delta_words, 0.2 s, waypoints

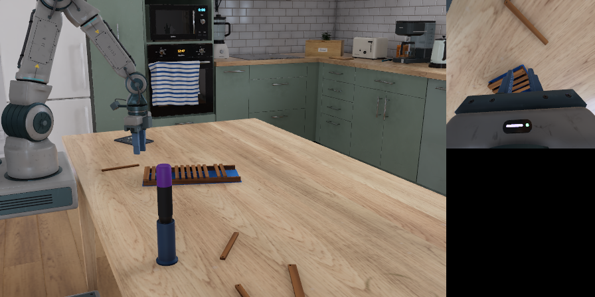R -282 427 1540, 1 100 0, 29 0 96, 31. Base. Camera 513, 0 27 96, 100 0 0

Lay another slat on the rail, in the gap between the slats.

R left 21 down 5 away 20 ccw 15 open 5
